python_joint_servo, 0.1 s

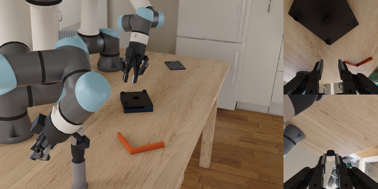R joints -45 14 101 81 114 -66, 378 -688 167, -66 7 -75, 34 -86 -38, 20. L joints 32 9 118 139 66 -68, 381 -52 151, -5 -43 -90, 98 -21 4, 36. Camera 890 -1310 658, -31 86 -39, 94 35 2
right.servo_j([-0.781, 0.252, 1.771, 1.414, 1.997, -1.156])
right.gripper.move(0.020)
left.servo_j([0.556, 0.158, 2.060, 2.422, 1.155, -1.195])
left.gripper.move(0.036)

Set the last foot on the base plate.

right.servo_j([-0.753, 0.217, 1.710, 1.239, 1.923, -1.238])
right.gripper.move(0.000)
left.servo_j([0.461, 0.102, 2.147, 2.524, 0.968, -1.325])
